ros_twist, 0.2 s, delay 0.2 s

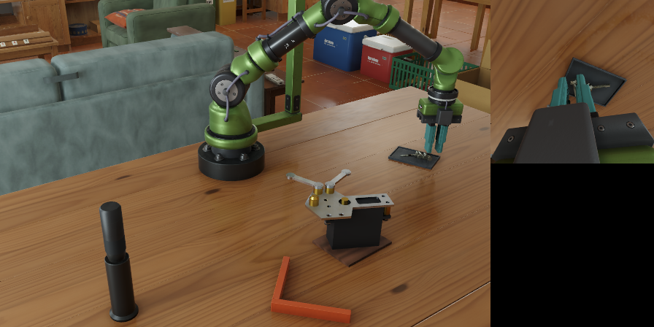R 279 428 52, 0 0 -100, -55 -84 0, 15. Camera 1062 -653 647, -74 49 -46, 55 84 0

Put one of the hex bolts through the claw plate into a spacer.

twist: {linear: {x: 0.001, y: 0.000, z: -0.006}, angular: {x: 0.00, y: 0.00, z: 0.00}}
gripper: {position: 0.015}
